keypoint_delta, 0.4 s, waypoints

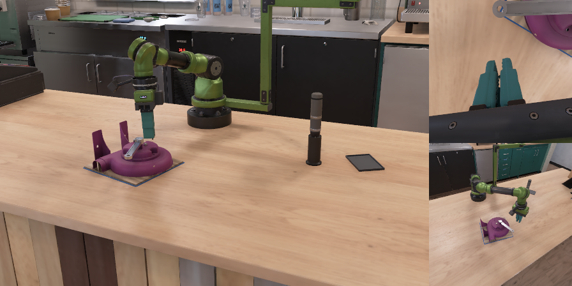R -189 458 1293, 3 99 -10, -1 10 99, 8. Camera 614, -1 36 93, 100 2 0

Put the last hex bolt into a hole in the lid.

R428528498505504525512499516
